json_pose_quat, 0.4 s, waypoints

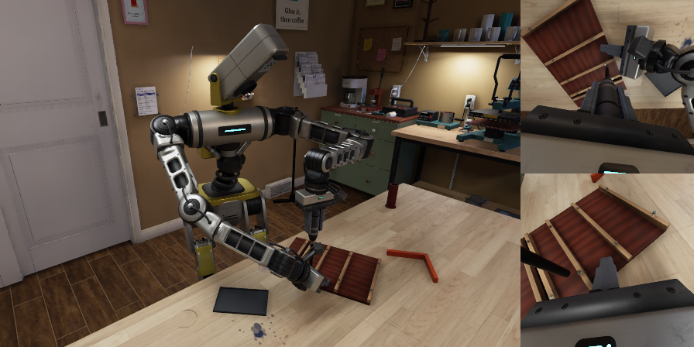R 482 137 24, -10 78 -62, 99 14 1, 0. L 432 119 189, 0 0 -100, 0 -100 0, 29. Base. Camera 1118 -376 679, -85 39 -36, 42 91 0
{"right": {"position": [0.482, 0.137, 0.024], "rotation": [0.324, -0.589, -0.681, -0.291], "gripper": 0.000}, "left": {"position": [0.432, 0.119, 0.189], "rotation": [0.000, -1.000, -0.001, 0.002], "gripper": 0.029}, "base": [0.000, 0.000, 0.000]}

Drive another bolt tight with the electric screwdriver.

{"right": {"position": [0.480, 0.134, 0.012], "rotation": [0.318, -0.594, -0.683, -0.281]}, "left": {"position": [0.444, 0.127, 0.186], "rotation": [0.001, -1.000, -0.001, 0.001], "gripper": 0.000}}
